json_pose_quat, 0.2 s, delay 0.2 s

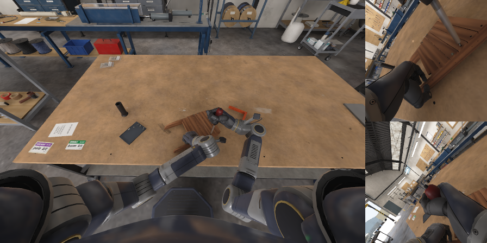R 446 -107 242, -23 97 3, 97 23 7, 0, tips 35 65 102, 20 38 68, 6 37 68, -9 32 63, -22 31 60. L 399 -48 50, -5 17 -98, -95 -30 0, 1, tips 18 -35 106, 18 -59 108, 6 -43 74, -10 -40 66, -21 -39 60. Base. Head 0 55. Camera 105 -1 699, 57 0 -82, 0 -100 0
{"right": {"position": [0.446, -0.107, 0.242], "rotation": [0.546, -0.412, -0.563, -0.464], "gripper": 0.000, "thumb": [0.035, 0.065, 0.102], "index": [0.020, 0.038, 0.068], "middle": [0.006, 0.037, 0.068], "ring": [-0.009, 0.032, 0.063], "little": [-0.022, 0.031, 0.060]}, "left": {"position": [0.399, -0.048, 0.050], "rotation": [0.053, -0.804, 0.588, 0.071], "gripper": 0.001, "thumb": [0.018, -0.035, 0.106], "index": [0.018, -0.059, 0.108], "middle": [0.006, -0.043, 0.074], "ring": [-0.010, -0.040, 0.066], "little": [-0.021, -0.039, 0.060]}, "base": [0.000, 0.000, 0.000], "head": [-0.001, 0.958]}

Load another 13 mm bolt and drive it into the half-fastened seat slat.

{"right": {"position": [0.445, -0.106, 0.238], "rotation": [0.545, -0.414, -0.564, -0.462], "thumb": [0.034, 0.068, 0.100], "index": [0.022, 0.046, 0.056], "middle": [0.005, 0.043, 0.058], "ring": [-0.011, 0.041, 0.055], "little": [-0.022, 0.039, 0.048]}, "left": {"thumb": [0.018, -0.036, 0.107], "index": [0.018, -0.058, 0.108], "little": [-0.021, -0.039, 0.059]}}
